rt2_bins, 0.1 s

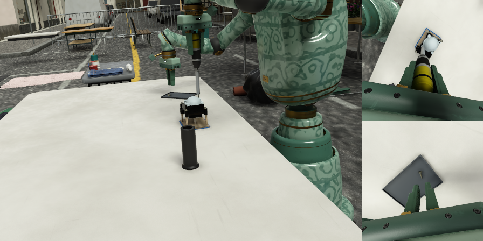R 493 -330 64, 0 0 -100, 45 -89 0, 13. L 459 125 264, 2 -3 -100, 95 32 1, 31. Base. Camera 720 1387 428, -14 -94 -31, -98 17 -8

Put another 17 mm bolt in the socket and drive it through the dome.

0 128 128 128 128 128 128 226 128 128 130 128 128 128 206 128 128 128
